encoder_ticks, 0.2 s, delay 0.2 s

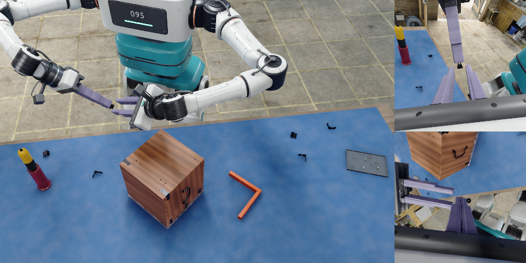R joints 96 39 -91 96 -46 70 -120, 408 -19 286, -29 63 -72, -26 -78 -57, 1. L joints 87 49 -92 101 -36 57 -46, 407 24 282, -24 -84 -49, -92 3 40, 26. Torso joints 372. Base. Camera 1058 482 1091, -60 -18 -78, -29 96 1
3138,2494,1008,3140,1519,2843,679,1,3043,2609,1005,3200,1639,2697,1522,26,372,0,0,2048

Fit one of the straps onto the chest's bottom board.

3138,2494,1008,3140,1519,2843,678,0,3041,2606,1004,3201,1637,2692,1521,26,372,0,0,2048
